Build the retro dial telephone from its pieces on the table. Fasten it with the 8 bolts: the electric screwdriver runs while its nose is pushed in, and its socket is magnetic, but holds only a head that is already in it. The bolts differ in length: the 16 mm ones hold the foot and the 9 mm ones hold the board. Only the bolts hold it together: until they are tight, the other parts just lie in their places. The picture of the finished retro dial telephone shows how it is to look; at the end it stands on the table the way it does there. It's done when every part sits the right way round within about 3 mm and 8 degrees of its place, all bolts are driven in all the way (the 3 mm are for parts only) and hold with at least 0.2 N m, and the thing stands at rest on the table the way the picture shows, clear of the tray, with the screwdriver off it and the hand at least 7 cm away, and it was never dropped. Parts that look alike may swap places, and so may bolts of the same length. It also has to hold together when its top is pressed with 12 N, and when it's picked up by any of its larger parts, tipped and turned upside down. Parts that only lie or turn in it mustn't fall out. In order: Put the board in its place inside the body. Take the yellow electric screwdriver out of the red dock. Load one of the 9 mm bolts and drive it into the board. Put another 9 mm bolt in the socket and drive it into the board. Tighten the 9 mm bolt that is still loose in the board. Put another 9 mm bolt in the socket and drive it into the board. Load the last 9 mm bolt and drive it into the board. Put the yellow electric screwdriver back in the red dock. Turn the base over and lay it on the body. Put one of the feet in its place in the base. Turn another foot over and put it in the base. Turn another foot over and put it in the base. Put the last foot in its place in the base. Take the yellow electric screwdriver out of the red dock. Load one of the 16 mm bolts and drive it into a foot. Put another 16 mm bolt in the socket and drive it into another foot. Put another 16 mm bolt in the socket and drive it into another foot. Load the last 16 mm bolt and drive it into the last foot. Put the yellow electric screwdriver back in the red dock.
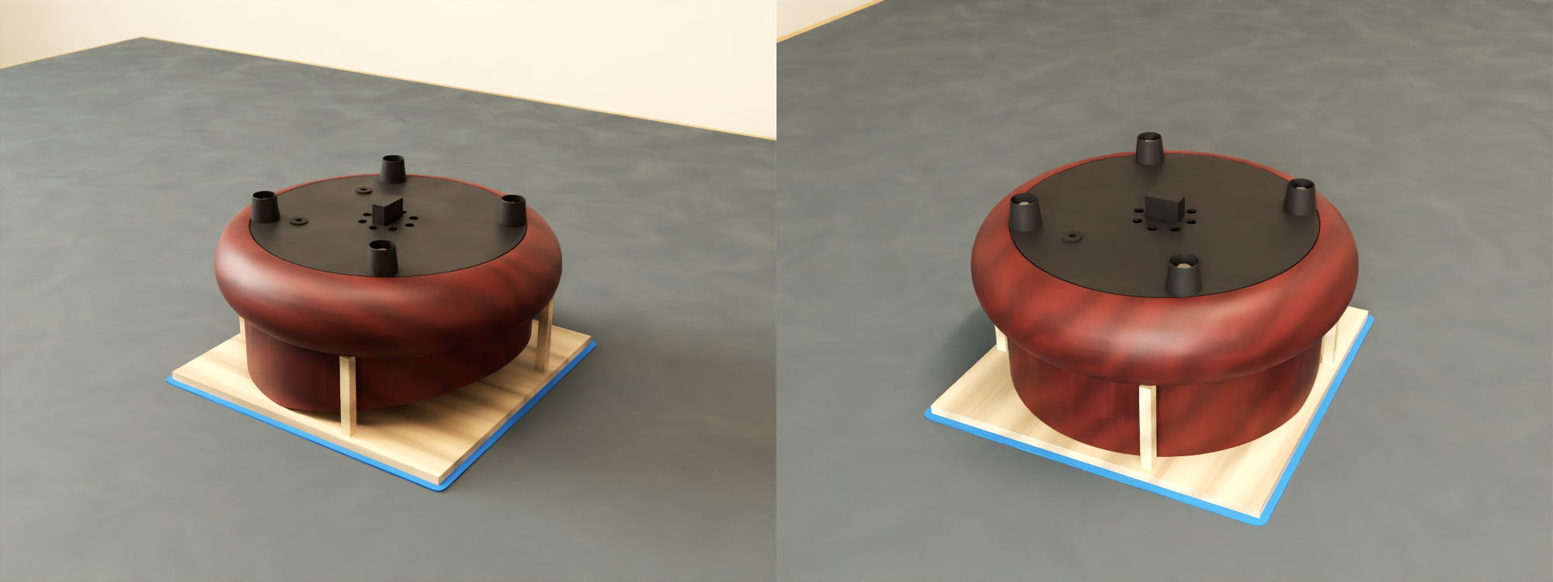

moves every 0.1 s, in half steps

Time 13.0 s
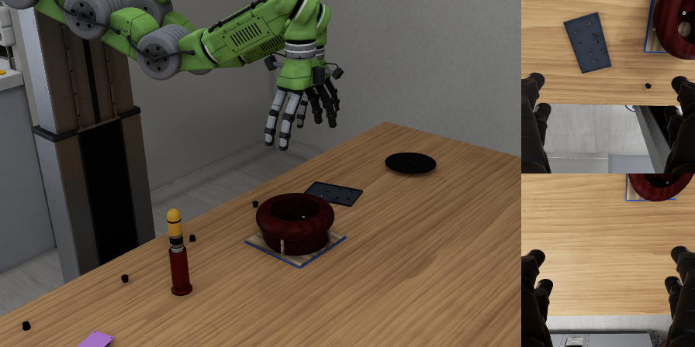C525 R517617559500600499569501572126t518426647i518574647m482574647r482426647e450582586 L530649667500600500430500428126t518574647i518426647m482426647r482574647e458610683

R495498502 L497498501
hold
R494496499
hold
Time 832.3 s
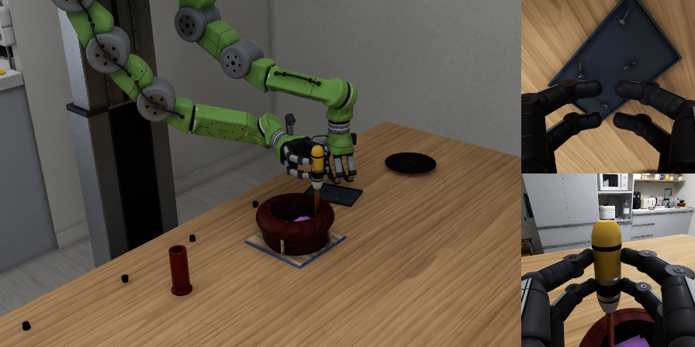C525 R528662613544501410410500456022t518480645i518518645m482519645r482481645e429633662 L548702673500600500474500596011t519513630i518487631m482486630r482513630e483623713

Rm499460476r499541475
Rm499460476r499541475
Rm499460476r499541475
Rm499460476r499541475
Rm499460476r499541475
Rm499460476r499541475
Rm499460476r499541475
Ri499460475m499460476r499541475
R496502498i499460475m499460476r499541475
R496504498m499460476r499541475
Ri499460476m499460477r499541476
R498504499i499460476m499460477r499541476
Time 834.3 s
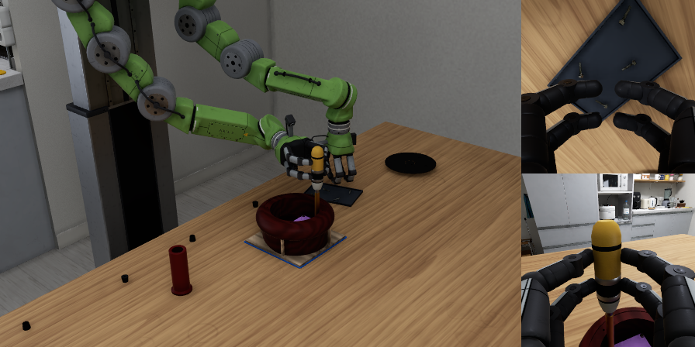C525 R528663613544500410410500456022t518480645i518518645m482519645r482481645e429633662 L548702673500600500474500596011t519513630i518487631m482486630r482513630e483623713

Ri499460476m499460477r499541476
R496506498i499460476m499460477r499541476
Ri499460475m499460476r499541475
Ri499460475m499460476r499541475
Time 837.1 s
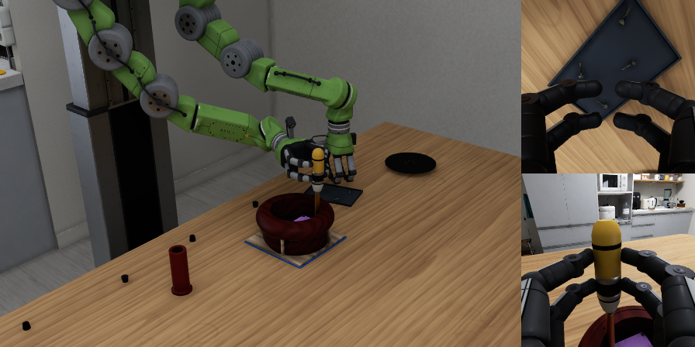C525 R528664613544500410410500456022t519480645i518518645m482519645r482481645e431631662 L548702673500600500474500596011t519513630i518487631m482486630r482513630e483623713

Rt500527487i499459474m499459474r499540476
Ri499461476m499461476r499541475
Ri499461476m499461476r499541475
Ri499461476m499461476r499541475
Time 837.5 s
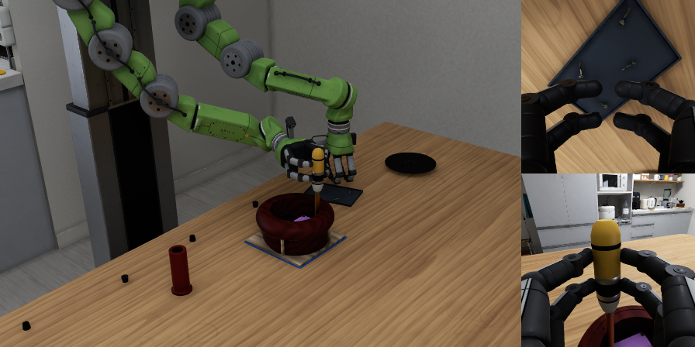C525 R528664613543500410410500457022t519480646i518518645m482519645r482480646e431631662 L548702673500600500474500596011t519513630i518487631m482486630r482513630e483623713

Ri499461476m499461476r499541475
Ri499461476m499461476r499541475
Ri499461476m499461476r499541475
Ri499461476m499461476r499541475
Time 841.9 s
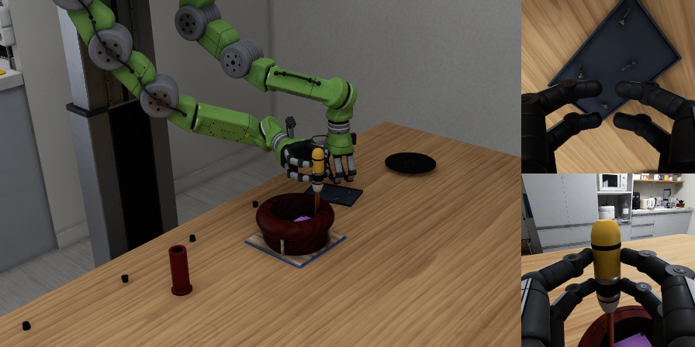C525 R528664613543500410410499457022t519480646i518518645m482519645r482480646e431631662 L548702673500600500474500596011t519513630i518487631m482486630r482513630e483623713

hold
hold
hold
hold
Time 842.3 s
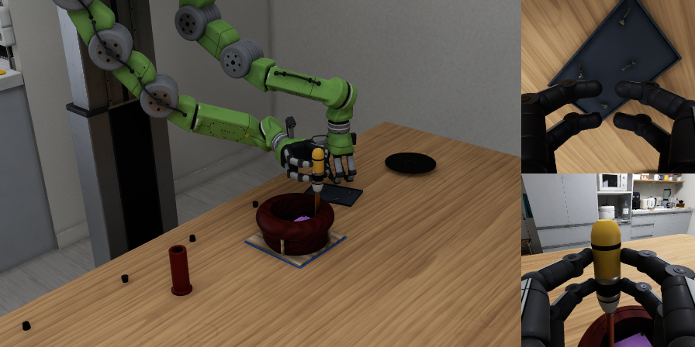C525 R528664613543500410410499457022t519480646i518518645m482519645r482481645e431631662 L548702673500600500474500596011t519513630i518487631m482486630r482513630e483623713

hold
hold
hold
hold
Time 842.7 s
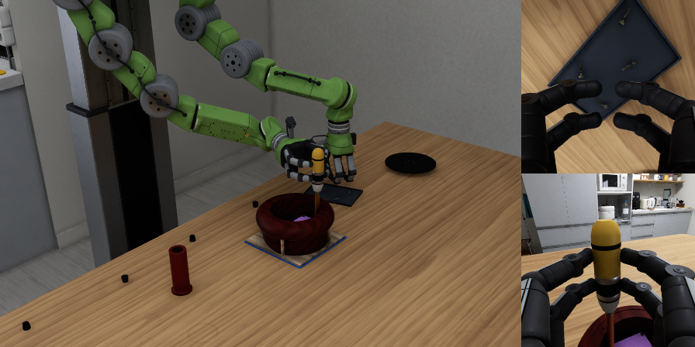C525 R528664613543500410410499457022t519480646i518518645m482519645r482481645e431631662 L548702673500600500474500596011t519513630i518487631m482486630r482513630e483623713

hold
hold
hold
hold
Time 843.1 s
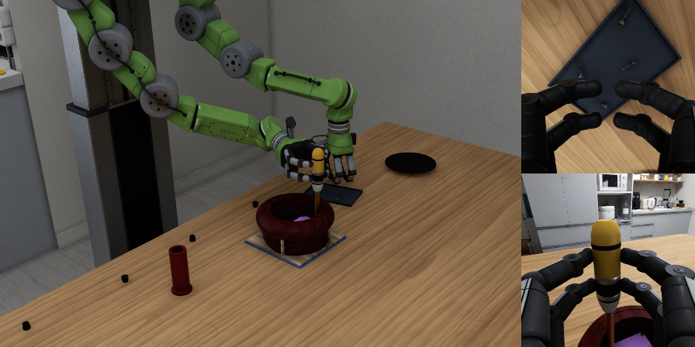C525 R528664613543500410410499457022t519480646i518518645m482519645r482481645e431631662 L548702673500600500474500596011t519513630i518487631m482486630r482513630e483623713

hold
hold
hold
hold
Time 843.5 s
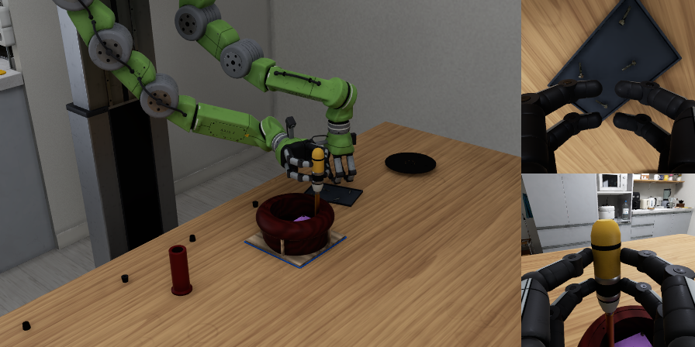C525 R528664613543500410410499457022t519480646i518518645m482519645r482481645e431631662 L548702673500600500474500596011t519513630i518487631m482486630r482513630e483623713

hold
hold
hold
hold
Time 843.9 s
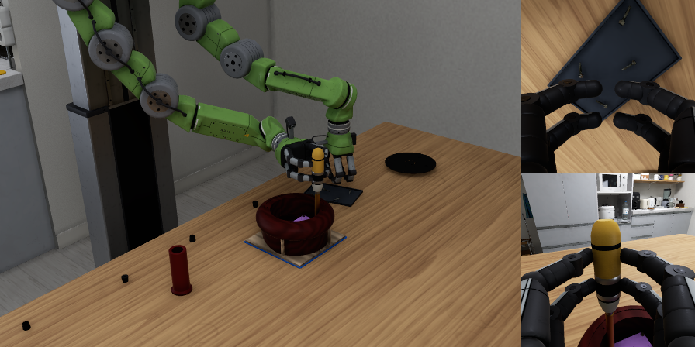C525 R528664613543500410410499457022t519480646i518518645m482519645r482481645e431631662 L548702673500600500474500596011t519513630i518487631m482486630r482513630e483623713

hold
hold
Rt499529485i500461478m500461478r500542474
hold
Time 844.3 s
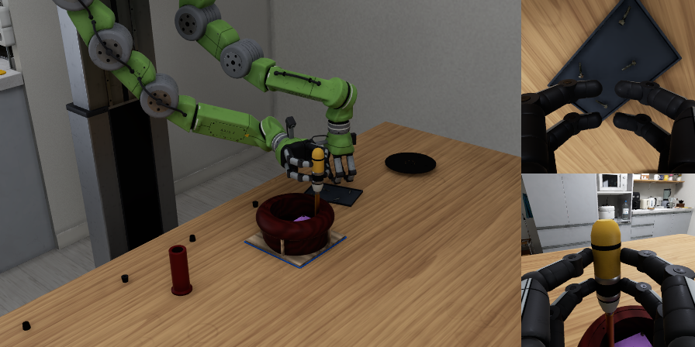C525 R528664613543500410410500457022t519480646i518518645m482519645r482481645e431631662 L548702673500600500474500596011t519513630i518487631m482486630r482513630e483623713

hold
hold
R496504498
R496500498
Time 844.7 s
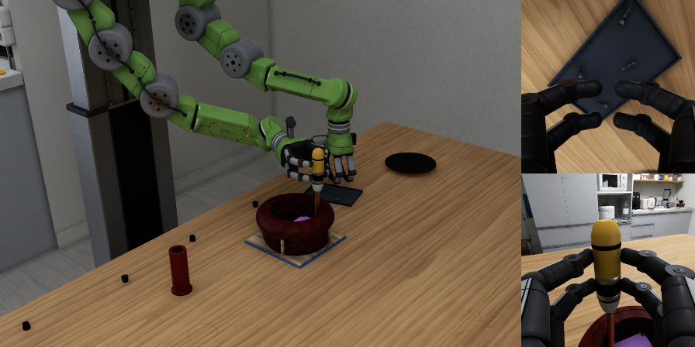C525 R528664613543500410410500457022t518480645i518518645m482519645r482481645e431631662 L548702673500600500474500596011t519513630i518487631m482486630r482513630e483623713

R496494498
R496488498
R496476498
R497458501i500461477
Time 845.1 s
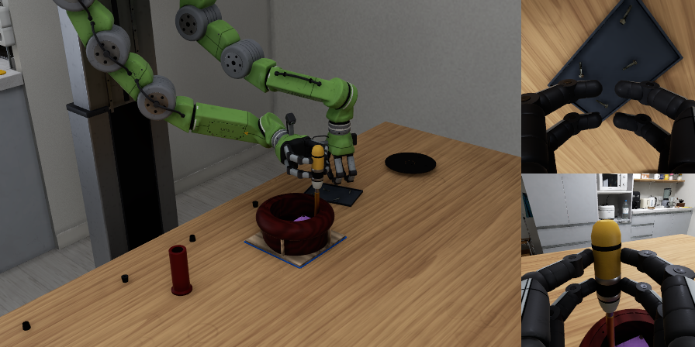C525 R528660612543501410410499457022t518480645i518518645m482519645r482481645e429632662 L548702673500600500474500596011t519513630i518487631m482486630r482513630e483623713

R497444503t500528486m500460477
R495438502
R485440495498504499500
R470450489498508499500
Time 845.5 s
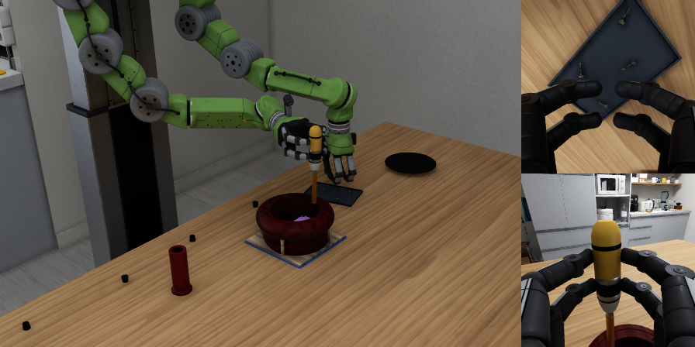C525 R525648612542501409409499458022t518480645i518518645m482519645r482481645e425633661 L548702673500600500474500596011t519513630i518487631m482486630r482513630e483623713

R451468478498514499500
R432482465498522499500
R418494459499526497500
R410498456499528497500
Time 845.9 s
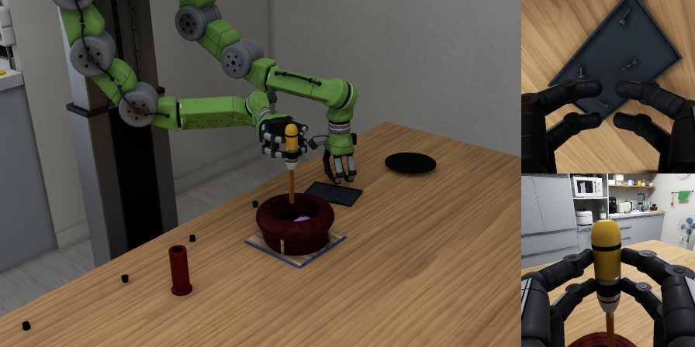C525 R510645604527500404404500473022t518480645i518518645m482519645r482481645e418635660 L548702673500600500474500596011t519513630i518487631m482486630r482513630e483623713

R408500457498530499500
R405500458498530499500
R403498457498530499500
R403498457498530499500
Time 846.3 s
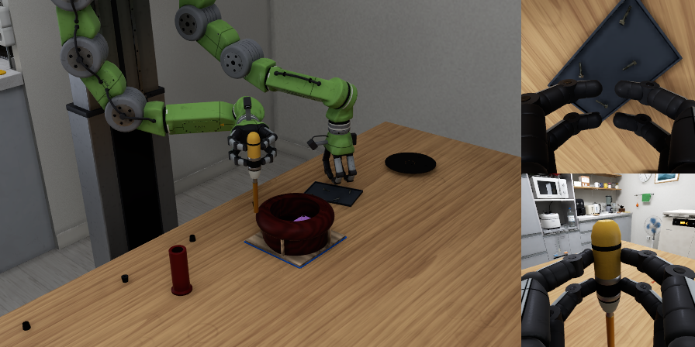C525 R489645595506500400400500494022t518480645i518518645m482519645r482481645e410637658 L548702673500600500474500596011t519513630i518487631m482486630r482513630e483623713

R405500458498530499500
R406500456498530499500
R405502453498530499500
R404504455499530497500
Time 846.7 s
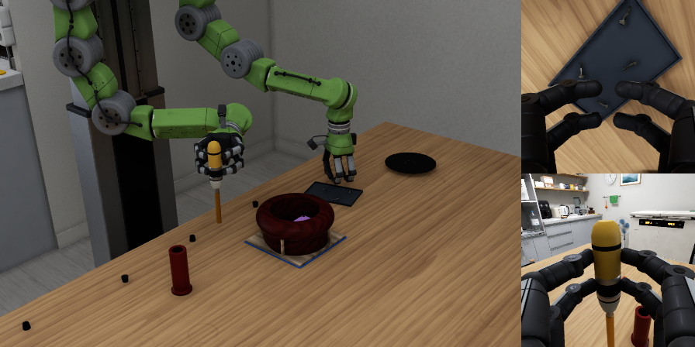C525 R468646585484499401401500516022t518480645i518518645m482519645r482481645e402639656 L548702673500600500474500596011t519513630i518487631m482486630r482513630e483623713

R411504458499528497500
R422498463498524499500
R442498472500520500500
R463500484500514500500
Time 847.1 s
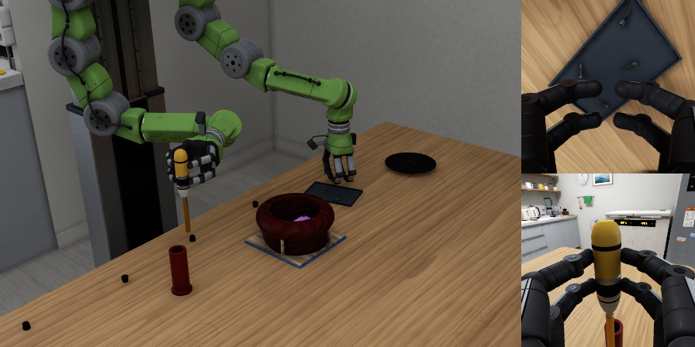C525 R453646578469500405405501531022t518480645i518518645m482519645r482481645e398639656 L548702673500600500474500596011t519513630i518487631m482486630r482513630e483623713

R482500492
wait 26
Ri500461478
hold
hold
hold
hold
hold
hold
hold
hold
hold
hold
hold
hold
hold
hold
hold
hold
hold
hold
hold
hold
Rr499542473
hold
hold
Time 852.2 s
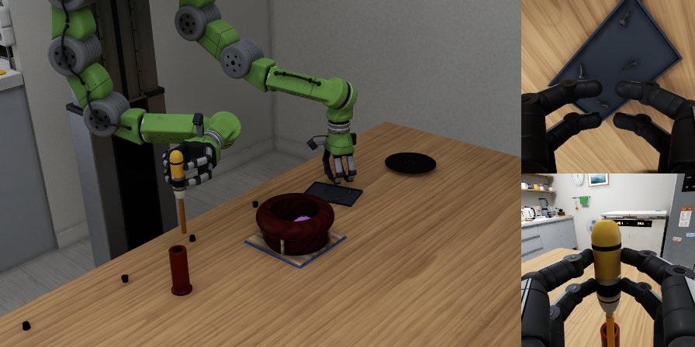C525 R452646577467499405405501533022t518480645i518518645m482519645r482481645e398639655 L548702673500600500474500596011t519513630i518487631m482486630r482513630e483623713

hold
Ri499461478
Ri499461478m499460477
Ri499461478m499460477
R498496499i499461478m499460477
R496496494i499461478m499460477
R492496483i499461478m499460477
R490498469i499461478m499460477
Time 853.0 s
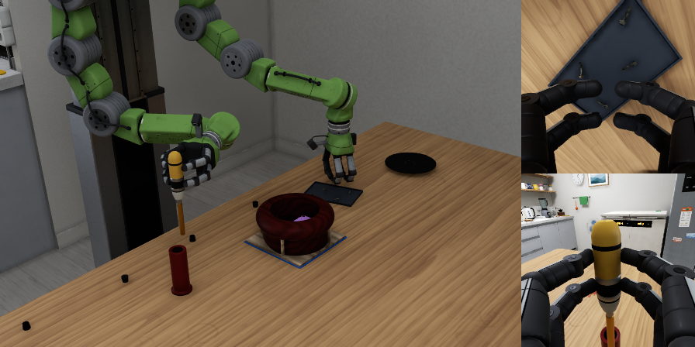C525 R451646574467499406406501533022t518480645i518518645m482519645r482481645e398639655 L548702673500600500474500596011t519513630i518487631m482486630r482513630e483623713

R487500459i499461478m499460477r499541474
R488506464i499461478m499460477r499541474
R492512474i499461478m499460477r499541474
R494520489i499461478m499460477r499541474
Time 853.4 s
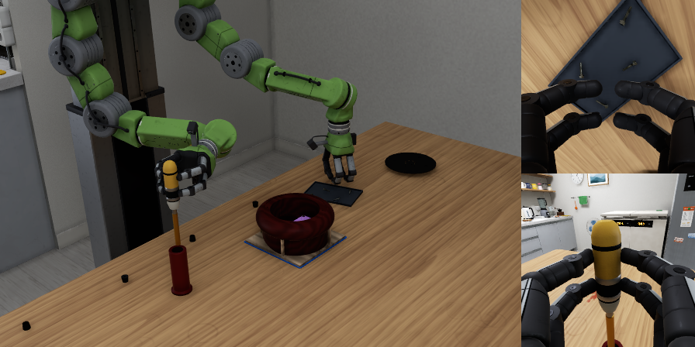C525 R449648567467499406406501533022t518480645i518518645m482519645r482481645e398639654 L548702673500600500474500596011t519513630i518487631m482486630r482513630e483623713

R496530498i499461478m499460477r499541474
R498536504i499461478m499460477r499541474
R498542504i499461478m499460477r499541474
R497554503i499461478m499460477r499541474
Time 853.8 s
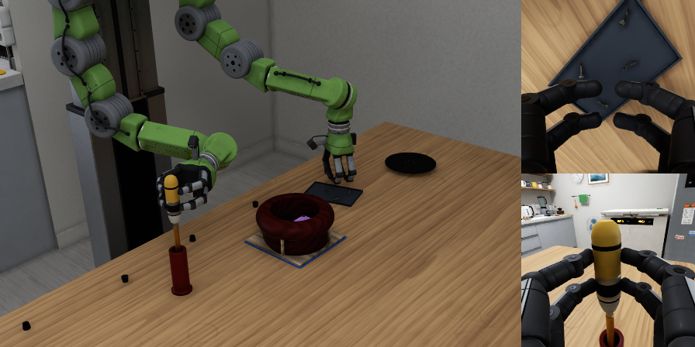C525 R449657567467499406405501533022t518480645i518518645m482519645r482481645e399639654 L548702673500600500474500596011t519513630i518487631m482486630r482513630e483623713

R497560501i499461478m499460477r499541474
R497560501i499461478m499460477r499541474
R497556503i499461478m499460477r499541474
R497542503i499461478m499460477r499541474
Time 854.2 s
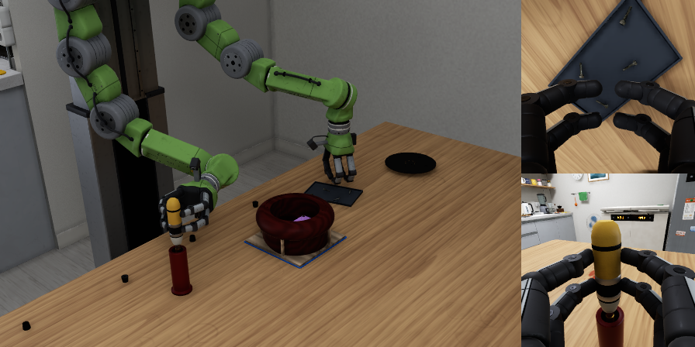C525 R449670568467499405405501533022t518480645i518518645m482519645r482481645e403640652 L548702673500600500474500596011t519513630i518487631m482486630r482513630e483623713

R499528502i499461478m499460477r499541474
R500518500i499461478m499460477r499541474
R497512501i499461478m499460477r499541474
R497506501503500499500i499461478m499460477r499541474
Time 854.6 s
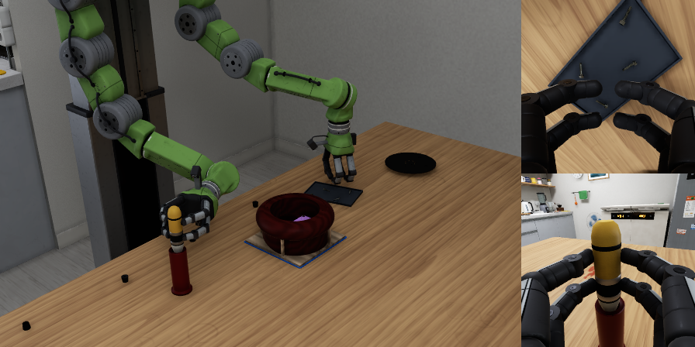C525 R449674567468499405405501532022t518480645i518518645m482519645r482481645e405640651 L548702673500600500474500596011t519513630i518487631m482486630r482513630e483623713

R500504500i499461478m499460477r499541474
R499502502i499461478m499460477r499541474
R499500502t501528486i499461478m499460477r499541474
Ri499461478m499460477r499541474
Ri499461478m499460477r499541474
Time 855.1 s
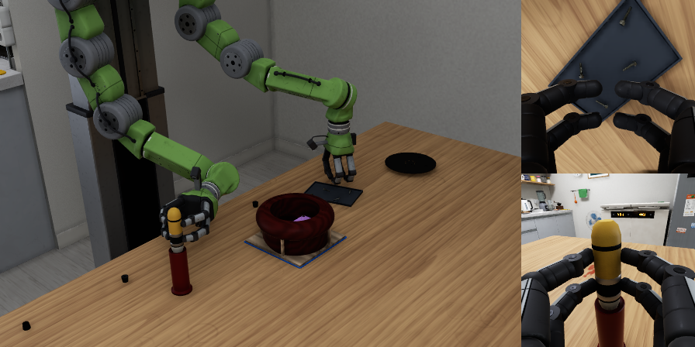C525 R449675567467500405405501533022t519480645i518519645m482519645r482481645e405640651 L548702673500600500474500596011t519513630i518487631m482486630r482513630e483623713

Rt500528486i499461478m499460477r499541474
Ri499461478m499460477r499541474
Ri499461478m499460477r499541474
Ri499461478m499460476r499541474
Ri499461478m499460476r499541474
Ri499461478m499460476r499541474
Ri499461478m499460476r499541474
Ri499461478m499460476r499541474
Ri499461478m499460476r499541474
Ri499461478m499460476r499541474
Ri499461478m499460476r499541474
Ri499461478m499460476r499541474
Ri499461478m499460476r499541474
Ri499461478m499460476r499541474
Ri499461478m499460476r499541474
Ri499461478m499460476r499541474
Ri499461478m499460476r499541474
Ri499461478m499460476r499541474
Ri499461478m499460476r499541474
Ri499461478m499460476r499541474
Ri499461478m499460476r499541474
Ri499461478m499460476r499541474
Ri499461478m499460476r499541474
Ri499461478m499460476r499541474
Ri499461478m499460476r499541474
Ri499461478m499460476r499541474
Ri499461478m499460476r499541474
Ri499461478m499460476r499541474
Ri499461478m499460476r499541474
Ri499461478m499460476r499541474
Ri499461478m499460476r499541474
Ri499461478m499460476r499541474
Ri499461478m499460476
Ri499461478m499460476
Ri499461478
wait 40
Rm500459475
hold
hold
hold
hold
hold
hold
hold
hold
Rt500519492i500473488m500471486r500529485 L499496502500498500500t500502500i500498500m500498500r500502500
Rt500505499i500493498m500493498r500508498 L497486501
Rt500499500i500501500m500501500r500499500 L497478501500498500500t500503500i500497500m500497500r500503500
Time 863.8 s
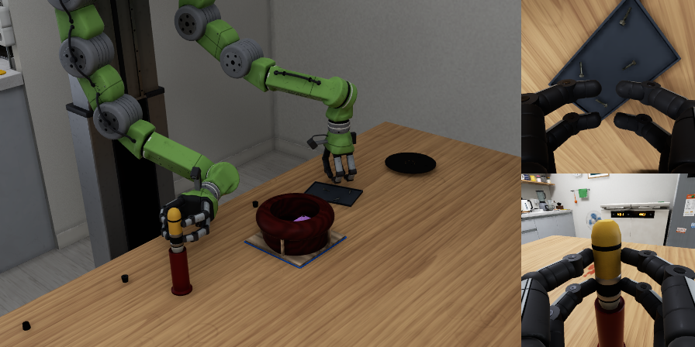C525 R449675567467500405405501532023t519480645i518519646m482520646r482481646e405640651 L548701673500600500473500596014t519515630i518485631m482485630r482515630e483623713

Rt500499500i500501500m500501500r500499500 L496472498500492500500t500508500i500492500m500492500r500508500
Rt500498500i500501500m500501500r500498500 L495468498500484500500t500503500i500497500m500497500r500503500
Rt500498500i500501500m500501500r500498500 L493474497500476500500t500507500i500493500m500493500r500507500
Rt500497500i500502500m500502500r500497500 L492480494500466500500t500501500i500498500m500498500r500502500
